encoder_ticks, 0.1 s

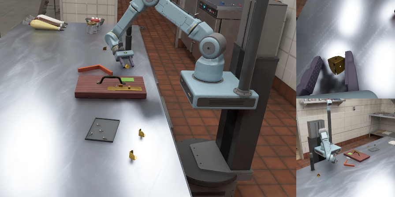R joints 37 57 11 90 -6 95 -2, 494 -140 14, -32 74 -59, 92 39 0, 44. Torso joints 431. Base. Camera 579 1468 586, -13 -89 -43, -99 11 7
2465,2693,2172,3074,1981,3126,2020,44,431,0,0,2048

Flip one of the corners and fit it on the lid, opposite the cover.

2463,2695,2172,3069,1980,3129,2020,44,431,0,0,2048
